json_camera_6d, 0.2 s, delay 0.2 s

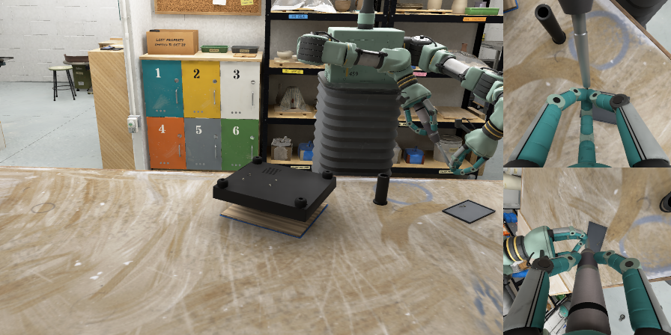R 569 -125 1330, 40 91 -11, -14 17 98, 23, tips 0 -18 146, 17 10 146, -18 10 146. L 641 4 1310, -37 68 63, 33 -54 77, 0, tips 0 4 145, 4 -2 145, -5 -4 147. Base. Camera 641, 1 -93 -38
{"right": {"position": [0.569, -0.125, 1.330], "rotation": [-0.907, 0.375, -0.194, -0.137, 0.173, 0.975], "gripper": 0.023, "thumb": [0.000, -0.018, 0.146], "index": [0.017, 0.010, 0.146], "middle": [-0.018, 0.010, 0.146]}, "left": {"position": [0.641, 0.004, 1.310], "rotation": [-0.869, -0.495, 0.026, 0.331, -0.539, 0.775], "gripper": 0.000, "thumb": [0.000, 0.004, 0.145], "index": [0.004, -0.002, 0.145], "middle": [-0.005, -0.004, 0.147]}, "base": [0.000, 0.000, 0.000]}

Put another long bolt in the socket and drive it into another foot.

{"right": {"position": [0.571, -0.126, 1.331], "rotation": [-0.907, 0.375, -0.194, -0.137, 0.173, 0.975], "gripper": 0.025, "thumb": [0.000, 0.013, 0.127], "index": [-0.021, -0.010, 0.112], "middle": [0.021, -0.011, 0.113]}, "left": {"position": [0.641, 0.004, 1.310], "rotation": [-0.868, -0.495, 0.026, 0.331, -0.539, 0.775], "gripper": 0.049, "thumb": [0.000, -0.025, 0.122], "index": [-0.030, 0.017, 0.109], "middle": [0.032, 0.018, 0.106]}, "base": [0.000, 0.000, 0.000]}
